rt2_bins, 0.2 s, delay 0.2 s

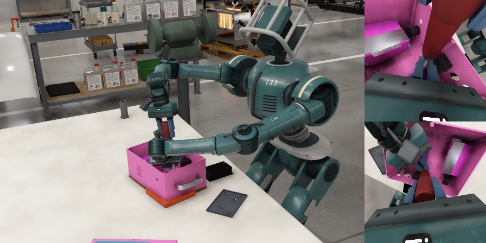R 488 -104 188, -5 19 -98, 49 -85 -19, 34. L 484 -79 75, -56 -52 -65, -77 62 17, 11. Base. Camera 1159 1205 833, -45 -81 -38, -86 51 -5

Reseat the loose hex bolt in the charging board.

0 128 128 128 128 128 128 254 128 128 128 130 124 147 254 128 128 128
